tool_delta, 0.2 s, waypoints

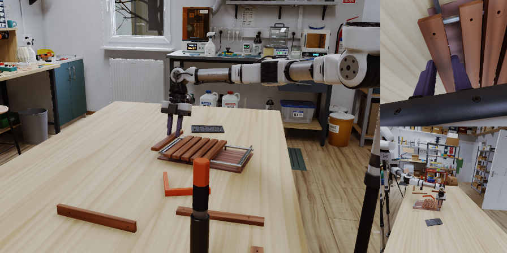R -58 432 1323, -11 96 -24, 92 1 -38, 25. Base. Camera 494, 0 29 96, 100 -1 0

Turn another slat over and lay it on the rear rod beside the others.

R501501504500500500475 B500500500
